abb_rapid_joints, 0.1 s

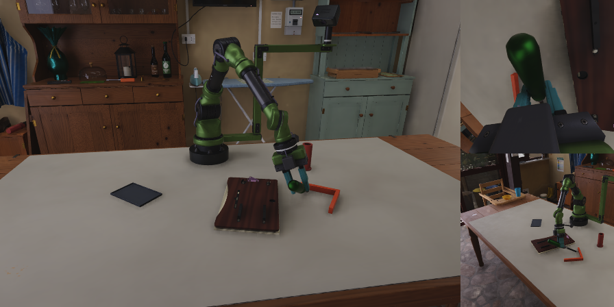R joints -14 35 11 98 4 37 26, 454 240 69, 19 32 -93, -36 -86 -37, 32. Camera 1257 -93 507, -92 14 -36, 15 99 0
MoveAbsJ [-14.1,34.6,10.8,97.6,4.0,36.8,25.9], vmax, fine, tool0;
g_MoveTo 32.3;

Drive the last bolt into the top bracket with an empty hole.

MoveAbsJ [-14.5,34.4,10.6,98.0,4.0,36.1,26.4], vmax, fine, tool0;
g_MoveTo 0.4;
